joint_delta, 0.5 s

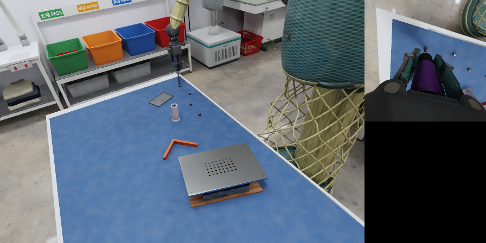R joints 127 23 -3 102 -27 -25 -18, 704 -429 159, -1 0 -100, -37 93 1, 34. Torso joints 767. Base. Camera 724 1043 831, -1 -79 -61, -99 8 -9

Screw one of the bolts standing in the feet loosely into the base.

R502533527501413483353490 B500500500
